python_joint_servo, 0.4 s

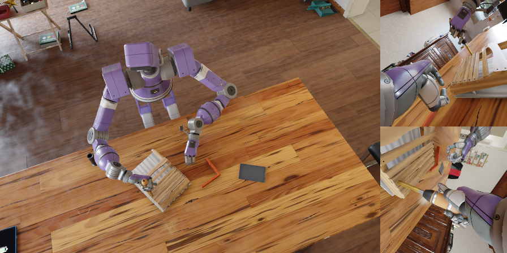R joints 56 40 -18 92 89 -50 -122, 641 -201 961, 92 15 -37, -18 98 -5, 0, tips 66 96 78, 21 32 75, 5 28 62, -11 28 52. L joints 58 45 -60 122 4 -46 51, 499 41 866, 39 -22 -89, -77 45 -45, 2, tips 18 -34 106, 18 -60 108, 7 -43 74, -10 -40 66. Torso joints 419. Base. Camera 1224 -98 2397, -52 12 -84, 34 94 -7
right.servo_j([0.986, 0.698, -0.314, 1.601, 1.554, -0.867, -2.133])
right.gripper.move(0.000)
right.move_thumb(0.066, 0.096, 0.078)
right.move_index(0.021, 0.032, 0.075)
right.move_middle(0.005, 0.028, 0.062)
right.move_ring(-0.011, 0.028, 0.052)
left.servo_j([1.018, 0.782, -1.052, 2.128, 0.073, -0.796, 0.890])
left.gripper.move(0.002)
left.move_thumb(0.018, -0.034, 0.106)
left.move_index(0.018, -0.060, 0.108)
left.move_middle(0.007, -0.043, 0.074)
left.move_ring(-0.010, -0.040, 0.066)
torso.move(0.419)
base.move(0.000, 0.000, 0.000)

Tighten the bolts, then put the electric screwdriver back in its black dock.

right.servo_j([0.989, 0.701, -0.316, 1.602, 1.554, -0.873, -2.121])
right.move_thumb(0.064, 0.095, 0.080)
right.move_index(0.021, 0.031, 0.069)
right.move_middle(0.006, 0.030, 0.059)
right.move_ring(-0.011, 0.030, 0.050)
left.servo_j([1.017, 0.782, -1.052, 2.129, 0.072, -0.796, 0.890])
left.move_index(0.018, -0.059, 0.108)
left.move_middle(0.006, -0.043, 0.074)
left.move_ring(-0.010, -0.040, 0.065)
